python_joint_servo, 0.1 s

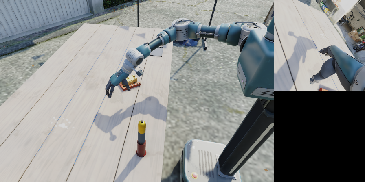R joints 81 26 -95 76 71 -44 21, 664 6 862, 0 -1 -100, 81 59 0, 96, tips 15 -12 123, 21 105 125, 4 106 125, -12 105 122, -28 101 104. Torso joints 670. Base. Camera 422 677 1538, 15 -71 -69, -98 -20 -1
arm.servo_j([1.417, 0.450, -1.660, 1.321, 1.243, -0.770, 0.364])
arm.gripper.move(0.096)
arm.move_thumb(0.015, -0.012, 0.123)
arm.move_index(0.021, 0.105, 0.125)
arm.move_middle(0.004, 0.106, 0.125)
arm.move_ring(-0.012, 0.105, 0.122)
arm.move_little(-0.028, 0.101, 0.104)
torso.move(0.670)
base.move(0.000, 0.000, 0.000)

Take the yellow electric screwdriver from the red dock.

arm.servo_j([1.421, 0.449, -1.667, 1.335, 1.226, -0.772, 0.365])
arm.move_thumb(0.016, -0.011, 0.123)
arm.move_index(0.021, 0.106, 0.124)
arm.move_middle(0.004, 0.107, 0.125)
arm.move_ring(-0.013, 0.107, 0.122)
arm.move_little(-0.028, 0.105, 0.102)
